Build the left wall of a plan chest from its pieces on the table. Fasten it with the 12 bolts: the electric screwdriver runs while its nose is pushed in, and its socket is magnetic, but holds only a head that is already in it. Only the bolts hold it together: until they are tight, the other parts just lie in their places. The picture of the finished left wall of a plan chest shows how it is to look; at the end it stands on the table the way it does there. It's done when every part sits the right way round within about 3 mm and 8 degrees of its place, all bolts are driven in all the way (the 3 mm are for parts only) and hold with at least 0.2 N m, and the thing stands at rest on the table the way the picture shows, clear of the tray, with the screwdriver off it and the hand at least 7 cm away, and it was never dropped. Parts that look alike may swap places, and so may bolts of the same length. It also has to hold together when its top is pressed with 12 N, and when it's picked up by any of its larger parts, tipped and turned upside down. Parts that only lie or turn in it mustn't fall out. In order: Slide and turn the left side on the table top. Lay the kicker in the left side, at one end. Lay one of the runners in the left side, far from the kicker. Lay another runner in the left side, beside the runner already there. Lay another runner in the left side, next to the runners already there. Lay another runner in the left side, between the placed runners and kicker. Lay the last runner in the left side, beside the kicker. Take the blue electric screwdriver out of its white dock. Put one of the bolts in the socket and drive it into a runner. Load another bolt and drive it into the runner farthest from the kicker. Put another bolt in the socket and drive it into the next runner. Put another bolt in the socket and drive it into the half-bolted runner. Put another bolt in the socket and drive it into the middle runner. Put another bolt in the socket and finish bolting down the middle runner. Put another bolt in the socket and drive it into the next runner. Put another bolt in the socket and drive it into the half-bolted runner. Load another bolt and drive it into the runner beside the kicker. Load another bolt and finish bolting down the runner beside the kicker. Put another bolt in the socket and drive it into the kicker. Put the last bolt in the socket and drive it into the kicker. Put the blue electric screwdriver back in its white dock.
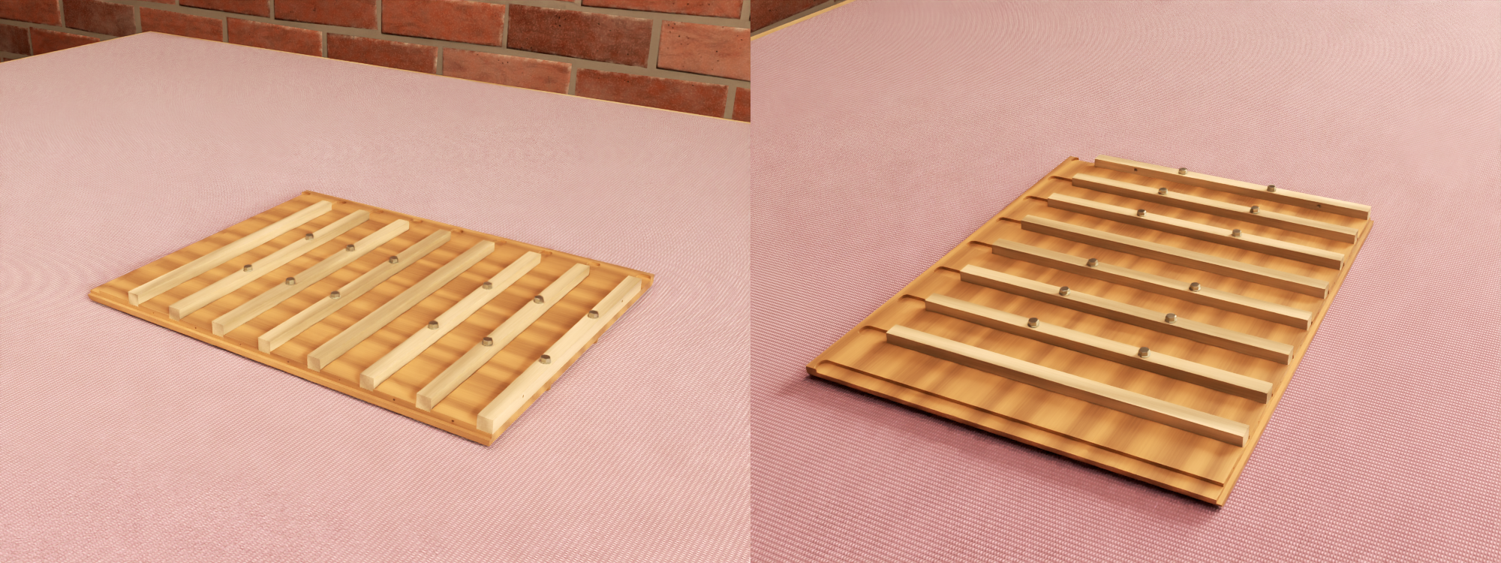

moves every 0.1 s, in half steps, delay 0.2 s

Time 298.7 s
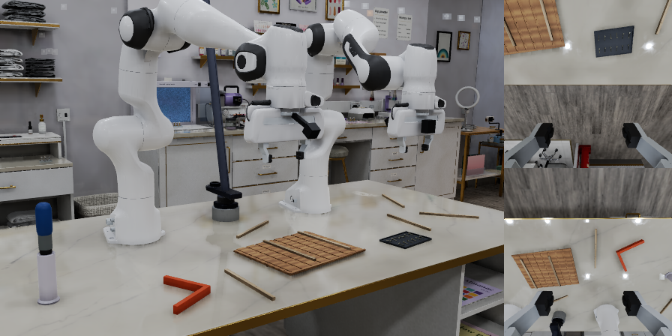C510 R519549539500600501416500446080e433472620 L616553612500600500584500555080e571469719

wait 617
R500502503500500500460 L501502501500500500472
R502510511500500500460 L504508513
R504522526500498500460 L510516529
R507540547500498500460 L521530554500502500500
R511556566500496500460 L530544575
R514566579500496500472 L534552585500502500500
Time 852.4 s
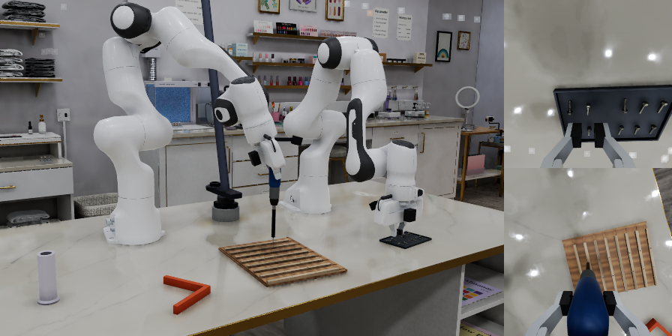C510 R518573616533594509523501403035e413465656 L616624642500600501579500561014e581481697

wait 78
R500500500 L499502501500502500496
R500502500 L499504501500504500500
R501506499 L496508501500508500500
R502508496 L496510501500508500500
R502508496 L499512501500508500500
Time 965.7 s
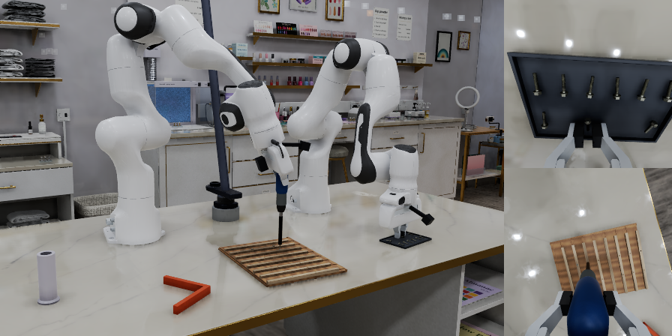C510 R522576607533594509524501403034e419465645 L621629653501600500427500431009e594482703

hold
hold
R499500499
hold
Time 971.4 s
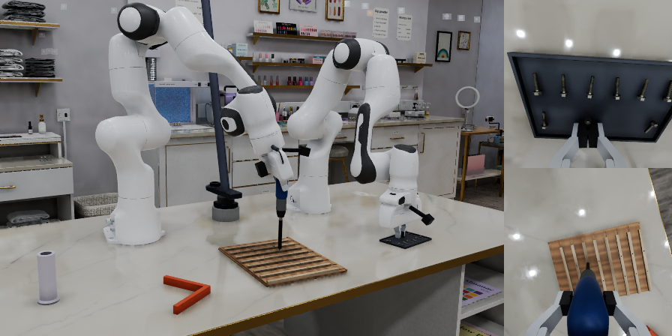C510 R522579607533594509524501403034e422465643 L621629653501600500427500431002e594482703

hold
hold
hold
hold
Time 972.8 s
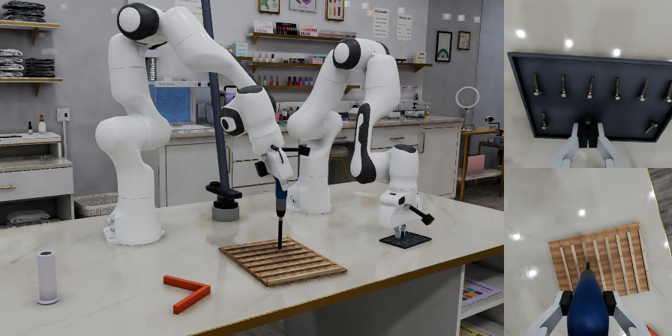C510 R522579607533594509524501403034e422465643 L621629653501600500427500431002e594482703

L489468488500484503500
L476462473503466503500
L459462454504446504500
L445466442505432506500
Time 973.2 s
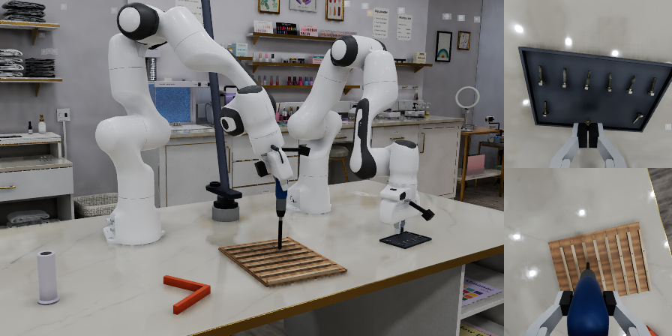C510 R522579607533594509524501403034e422465643 L620624651499600500433499426002e592480706

L440472436507424507500
L438478434508420509500
L439486431509420510500
L439490431512422511500
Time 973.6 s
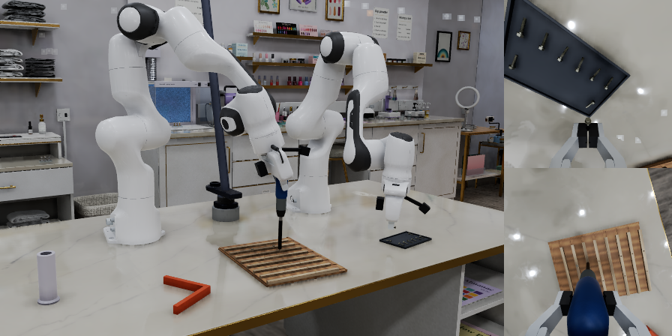C510 R522579607533594509524501403034e422465643 L609617639494600502479501402002e584477705

L440494433515422511500e478514466
L438496434515420511500
L437496433518420511500
L436498434522422510500
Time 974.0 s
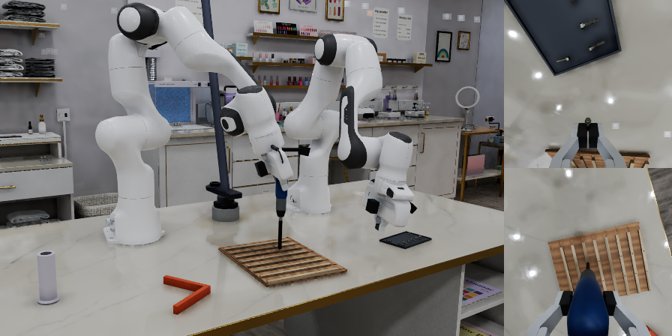C510 R522579607533594509524501403034e422465643 L596616625484599506537512408002e579479699

L436498434525424510500
L438500434525424510500
L440498436528424510500
L437498436532424512500
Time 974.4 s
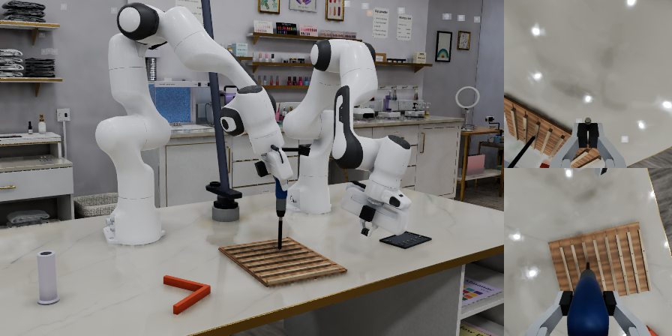C510 R522579607533594509524501403034e422465643 L583615612473596510579528446002e576484691

L436498434535426509500
L436500434538428509500
L436500434541428509500
L438500434543428509500
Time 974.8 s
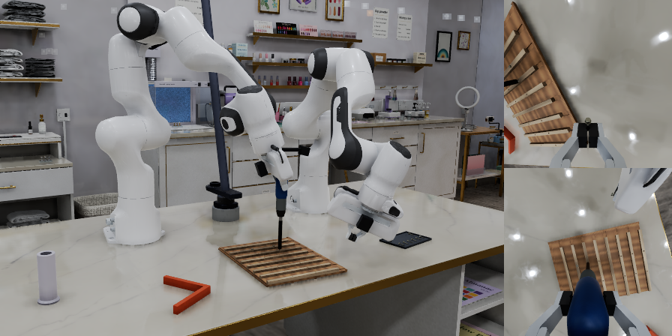C510 R522579607533594509524501403034e422465643 L569615598460590515592540504002e573491683

L438502434545432508500
L436502434548434508500
L436502434551436508500
L438500437551440508500
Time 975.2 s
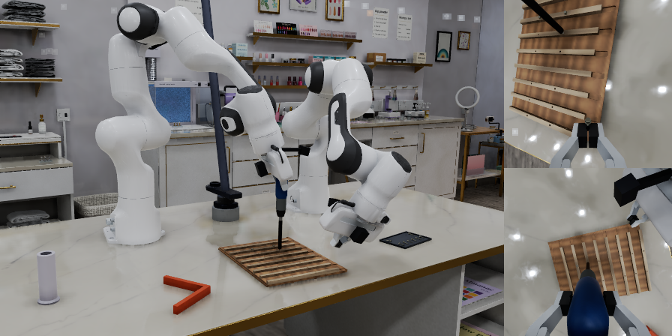C510 R522579607533594509524501403034e422465643 L556615585447582519572533561002e570502674

L441502443548446508500
L443506457538458506500
L449516479524474506500
L458522495511488503500
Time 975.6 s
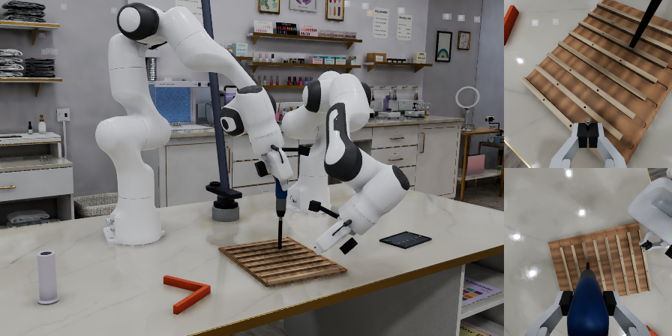C510 R522579607533594509524501403034e422465643 L544615574436573522542510590002e568517666

L469526504
L478522506500498500500
L493518504
L500514500
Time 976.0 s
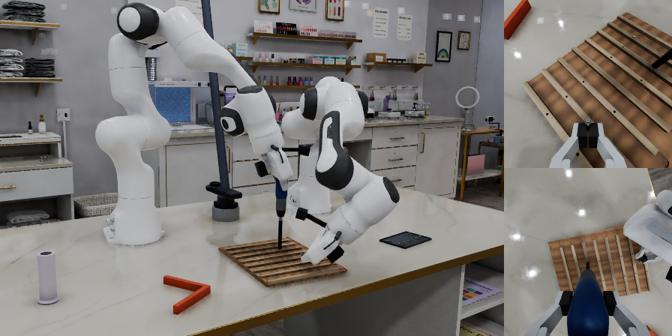C510 R522579607533594509524501403034e422465643 L534619571431569522531500595002e566523664

L501512501
L501510501
L500508500
L500508500
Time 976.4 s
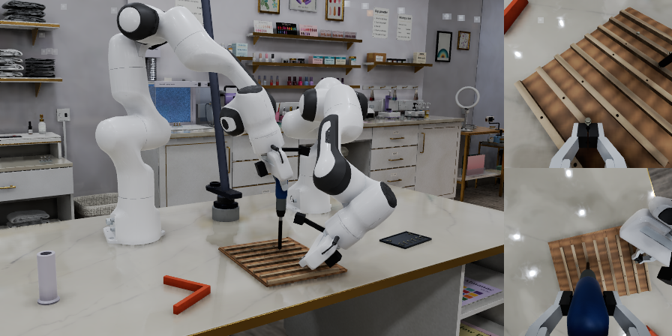C510 R522579607533594509524501403034e422465643 L534622572431569522530500595002e565525663

hold
L500502500
hold
L500502500
L500502500
L500504500
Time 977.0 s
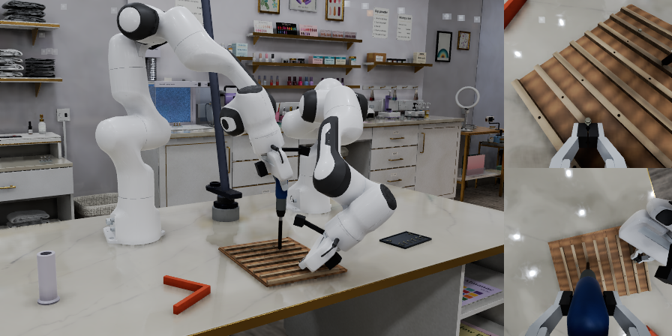C510 R522579607533594509524501403034e422465643 L534624572431569522530500595002e565525663

hold
L500506500
L500508500
hold
L500510503
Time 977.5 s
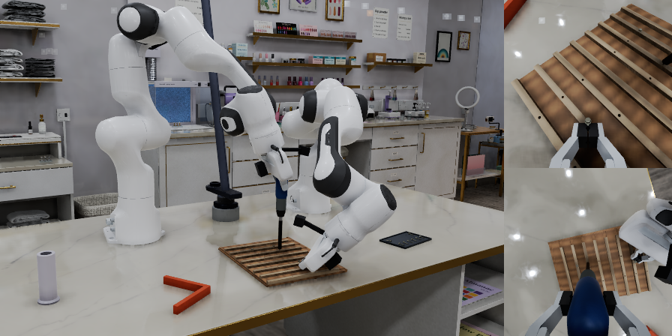C510 R522579607533594509524501403034e422465643 L534624572431569522530500595002e565526663

hold
hold
hold
hold
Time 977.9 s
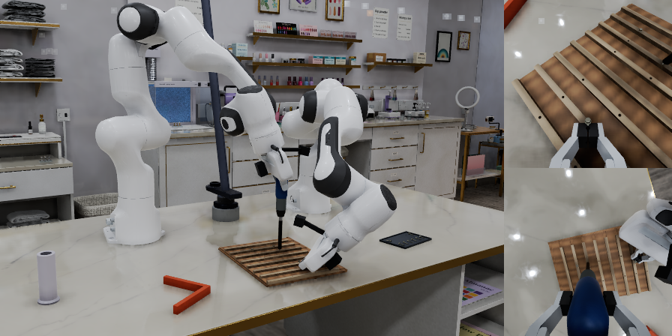C510 R522579607533594509524501403034e422465643 L534624572431569522530500595002e565526663

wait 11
R500506500
R500510500
R500510500
R499510501
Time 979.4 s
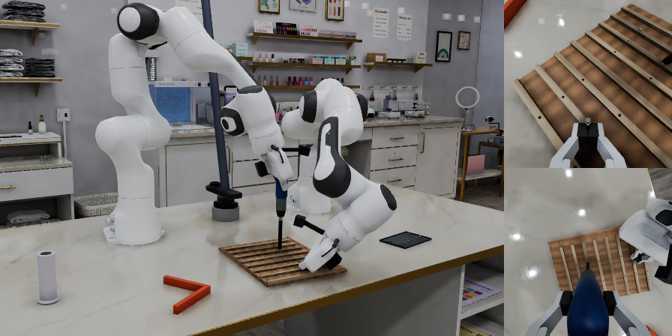C510 R522579607533594509524501403034e422465643 L534624572431569522530500595002e565526663

R500510500
hold
R500510500
hold
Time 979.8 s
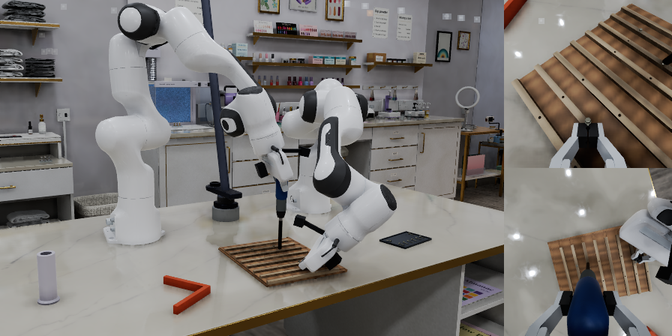C510 R523580607533594509524501403034e422465643 L534624572431569522530500595002e565526663

hold
R500510500
hold
hold
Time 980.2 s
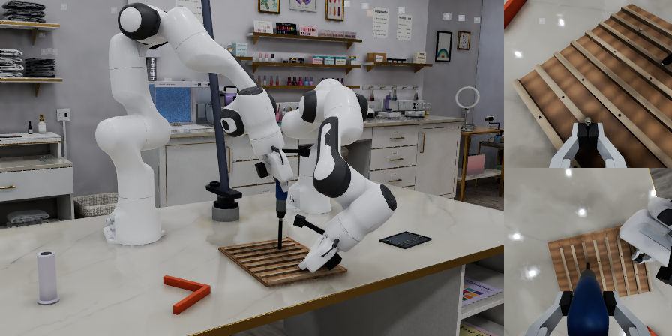C510 R523580607533594509524501403034e423465643 L534624572431569522530500595002e565526663

hold
hold
hold
hold
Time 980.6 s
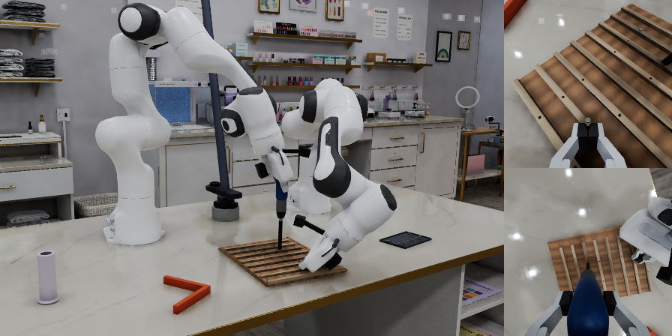C510 R523580607532594509524502403034e423465642 L534624572431569522530500595002e565526663

hold
hold
hold
hold
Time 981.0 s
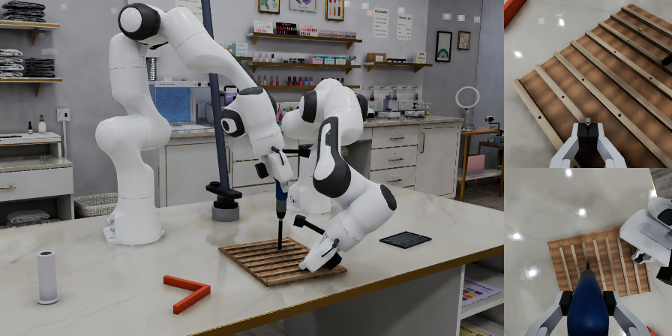C510 R523580607532594509524502403034e423465642 L534624572431569522530500595002e565526663

hold
hold
hold
hold
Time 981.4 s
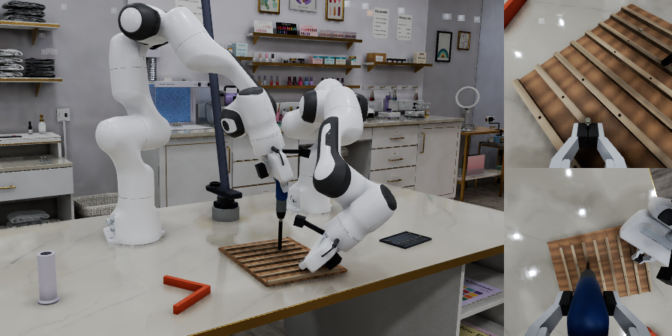C510 R523580607532594509524502403034e423465642 L534624572431569522530500595002e565526663

hold
hold
hold
hold
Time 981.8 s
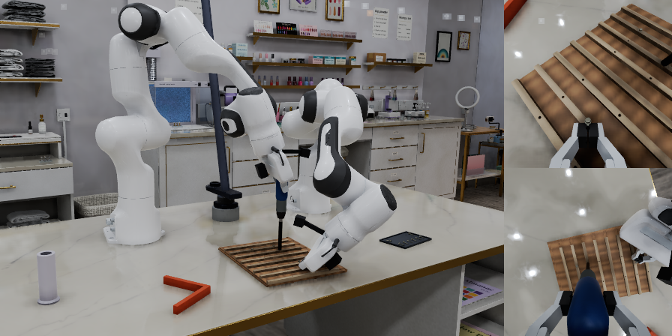C510 R523580607532594509524502403034e423465642 L534624572431569522530500595002e565526663

hold
hold
hold
hold
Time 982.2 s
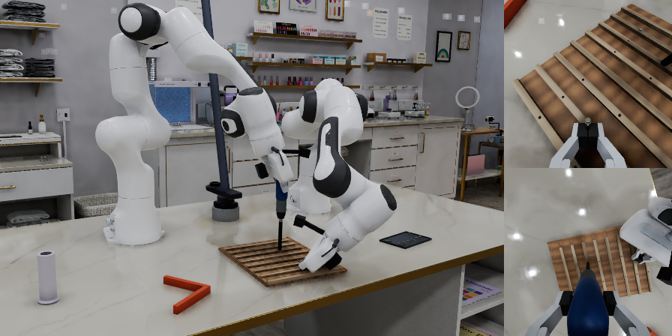C510 R523580607532594509524502403034e423465642 L534624572431569522530500595002e565526663

hold
hold
hold
hold
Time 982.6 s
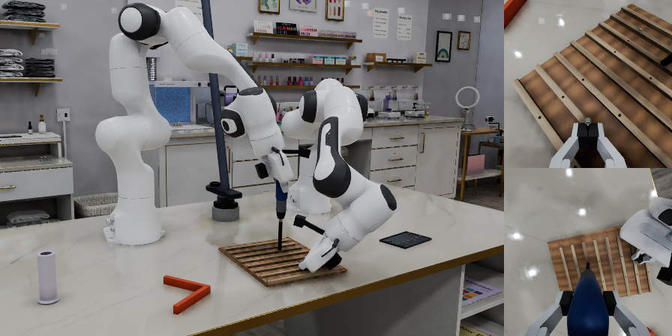C510 R523580607532594509524502403034e423465642 L534624572431569522530500595002e565526663

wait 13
R500504500
R500500500
R500494500
R500488500
R500480500
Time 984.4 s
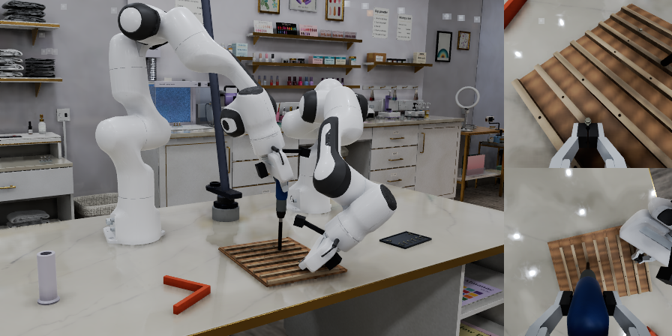C510 R523580607532594509524501403034e423465643 L534624572431569522530500595002e565526663

R500474500 L500508503
R499478499 L500504503
R499484499500498500500 L503498503
L508484500
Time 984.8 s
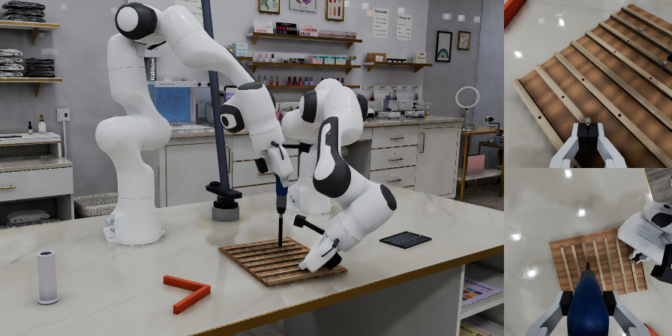C510 R523576607533594509524501403034e420465644 L534624572431569522530500595002e565526663

L517470498500498500500
L527460494e503480506
L534460502503496500500
L532466517504492502500
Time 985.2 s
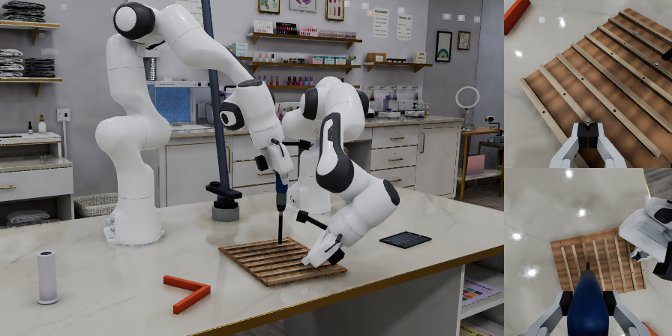C510 R522575607533594509525501403034e419465645 L536620572431569521529500596002e566523664

R500496500 L529472536504484502500
R501490499500498500500 L520478555504478504500
R503482497499492499500 L516480566504474507500
R506472497497482497500 L520484571502472511500
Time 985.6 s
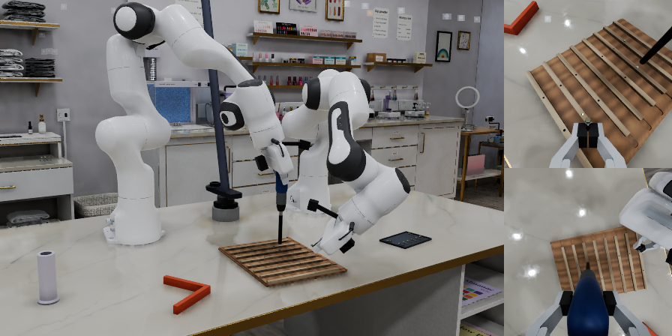C510 R522575607533594509525501403034e419465645 L542613576429568516521498598002e568515667

R507464496495470494500 L520486571499472514500
R513458494492456491500 L521486572499472517500
R516456491492446488500 L520486571498472518500
R519456491495440486500 L517488568497472521500
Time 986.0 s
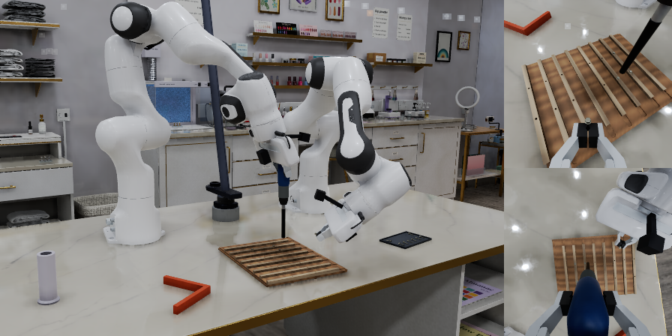C510 R524569606534593512541497409034e417465646 L546610591421561500500499600002e571499676

R520456490498440483500 L514490560496476522500
R518456490498442480500 L510492544498484518500
R516454491500442479500 L508494527498490513500
R516458491500446476500
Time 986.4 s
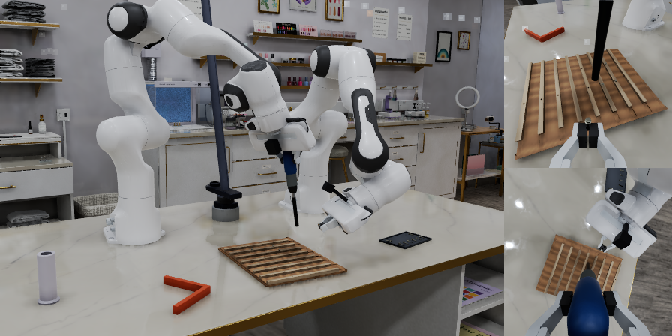C510 R528560604537590525575487435034e416465644 L550608604415549483480501598002e575490685

R517470492501454477500
R516494497501468483500
R513514499500482492500
R510520502
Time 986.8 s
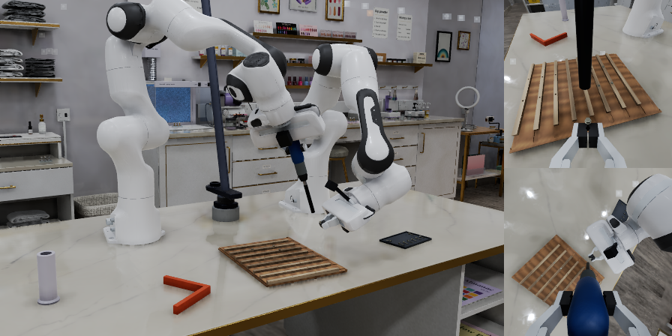C510 R531553602540583538590473466034e417465641 L550607607413546480478500597002e577488687

R506514500 L500500500
R503506500
hold
hold
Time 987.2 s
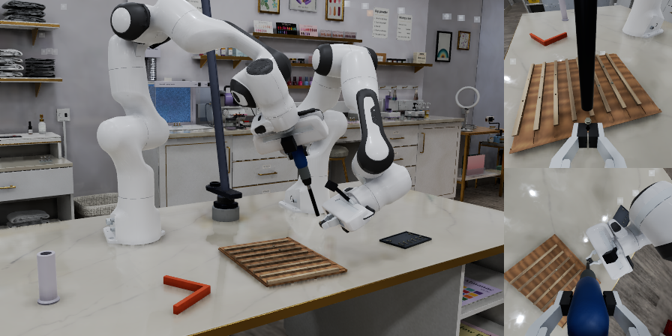C510 R533556603540582540591471470034e420465639 L550607607413546480478500597002e577488687

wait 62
R501502501
R504508502
R505512503501498499500
R505514503
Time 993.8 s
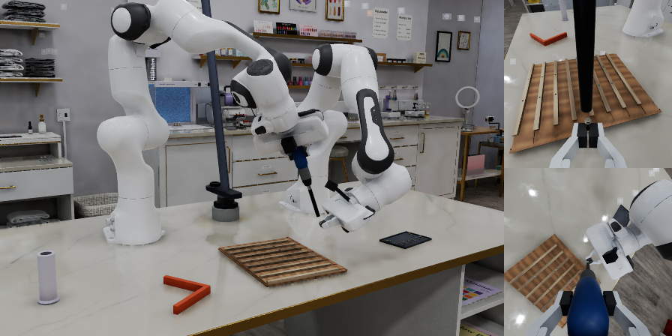C510 R534557603540582540591471470034e421465639 L550607607413546480478500597002e577488687

R505514503
R505514503
R504510502
R503508500
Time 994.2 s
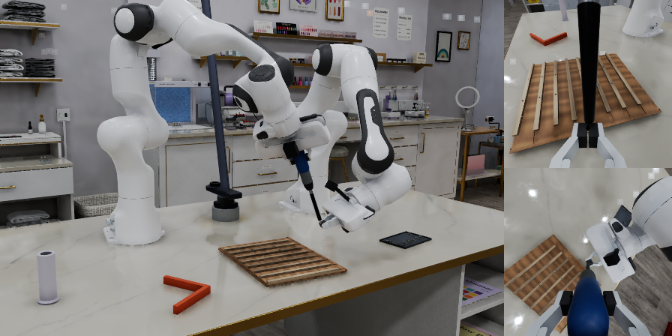C510 R535560603540582541591470471034e423466638 L550607607413546480478500597002e577488687

R503510500
R504512502
R504510502
hold
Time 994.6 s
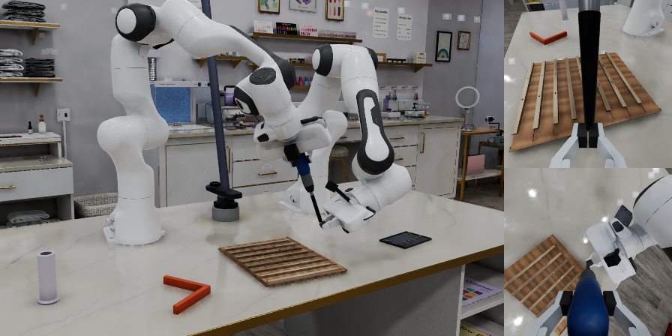C510 R535561603540582541591470471034e424466637 L551607607414546480478500597002e577488686

R500504503 L499494499
R497496503
R497492500
R499494501
